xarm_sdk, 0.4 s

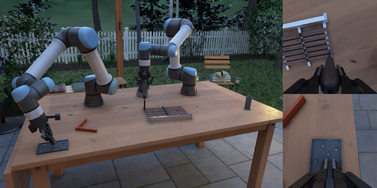R 619 -691 50, 0 35 -94, 100 0 0, 9. L 316 -94 188, 2 0 -100, -33 -94 -1, 34. Camera 1639 -570 612, -90 31 -32, 32 95 1
right.set_servo_cartesian([618.5, -691.4, 49.6, 179.8, -20.4, 89.9])
right.set_gripper_position(88)
left.set_servo_cartesian([316.5, -94.0, 188.0, -179.5, -1.2, -19.5])
left.set_gripper_position(340)

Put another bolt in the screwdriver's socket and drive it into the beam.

right.set_servo_cartesian([617.6, -690.5, 33.3, 179.8, -20.4, 89.5])
right.set_gripper_position(100)
left.set_servo_cartesian([316.5, -92.9, 182.4, -179.7, -1.3, -19.5])
left.set_gripper_position(243)
